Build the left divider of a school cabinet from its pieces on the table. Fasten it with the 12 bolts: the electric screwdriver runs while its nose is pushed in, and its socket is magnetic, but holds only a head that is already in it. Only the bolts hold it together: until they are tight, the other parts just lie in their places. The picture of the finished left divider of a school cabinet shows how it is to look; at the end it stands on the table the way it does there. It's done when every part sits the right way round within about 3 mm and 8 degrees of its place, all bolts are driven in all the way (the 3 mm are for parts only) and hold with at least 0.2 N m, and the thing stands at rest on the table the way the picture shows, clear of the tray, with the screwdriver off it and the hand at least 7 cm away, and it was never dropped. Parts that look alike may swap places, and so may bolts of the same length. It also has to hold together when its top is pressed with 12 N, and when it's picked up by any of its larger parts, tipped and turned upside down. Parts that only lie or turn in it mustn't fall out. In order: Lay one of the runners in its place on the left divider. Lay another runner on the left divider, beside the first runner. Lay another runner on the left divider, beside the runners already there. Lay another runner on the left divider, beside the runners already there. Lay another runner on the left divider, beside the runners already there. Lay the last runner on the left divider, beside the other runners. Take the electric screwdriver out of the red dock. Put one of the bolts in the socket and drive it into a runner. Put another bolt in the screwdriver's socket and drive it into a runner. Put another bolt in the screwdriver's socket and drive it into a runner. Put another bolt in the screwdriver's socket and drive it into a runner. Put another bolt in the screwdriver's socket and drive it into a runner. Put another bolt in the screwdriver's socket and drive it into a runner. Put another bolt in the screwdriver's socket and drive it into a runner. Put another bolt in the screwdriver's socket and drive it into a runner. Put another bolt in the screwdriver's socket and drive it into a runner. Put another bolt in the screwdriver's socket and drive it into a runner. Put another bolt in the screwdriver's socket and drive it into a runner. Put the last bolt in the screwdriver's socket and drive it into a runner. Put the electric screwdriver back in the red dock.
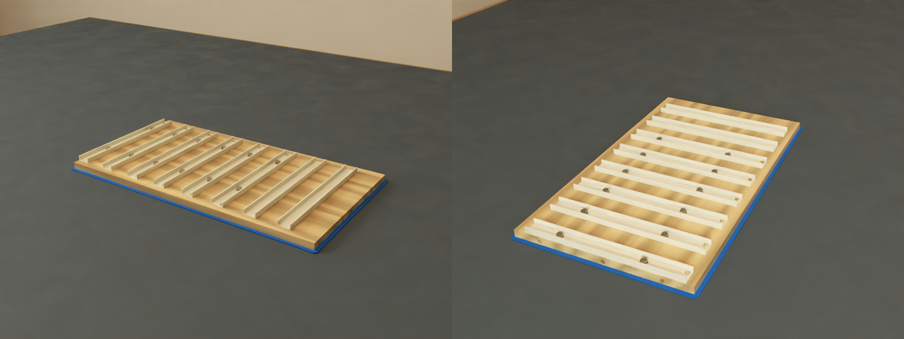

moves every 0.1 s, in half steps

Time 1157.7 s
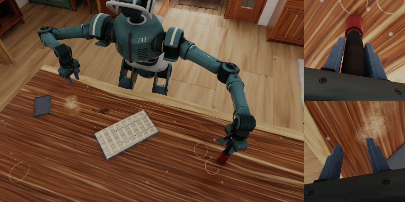C553 R388728457499600499452498412040e345693517 L585730356500600499479501598036e588685431

hold
hold
hold
hold
L498496501
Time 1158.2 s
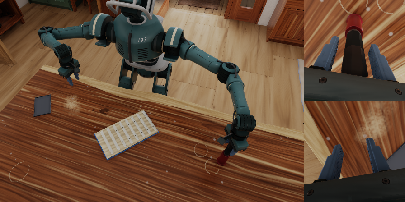C553 R388728457499600499452498412040e345693517 L585730356500600499479501598050e588685431

L498484501
L499468503
L501446502
L500430500
